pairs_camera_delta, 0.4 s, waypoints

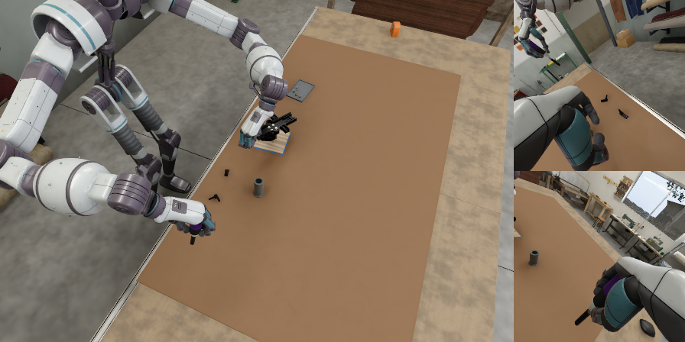R -184 168 1046, 1 59 81, 100 -1 0, 25, tips 22 37 152, 33 82 154, 9 83 153. L -24 -116 1475, -3 59 81, 56 -66 50, 10, tips 24 -37 133, 26 -79 135, 9 -55 93. Base. Camera 2033, 0 -59 -80

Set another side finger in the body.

R: position x=+0 y=-1 z=-1 rotation rx=+0.0 ry=+0.1 rz=-0.1 grip=-15 thumb thumb_x=+1 thumb_y=+22 thumb_z=-7 index index_x=-2 index_y=-10 index_z=-3 middle middle_x=-1 middle_y=-13 middle_z=-5 | L: position x=-63 y=+51 z=-17 rotation rx=-0.4 ry=+4.3 rz=+4.9 grip=-1 thumb thumb_x=+0 thumb_y=+0 thumb_z=+0 index index_x=+0 index_y=+0 index_z=+0 middle middle_x=+0 middle_y=+0 middle_z=-1 | base forward=+0 left=+0 turn_left=+0.0
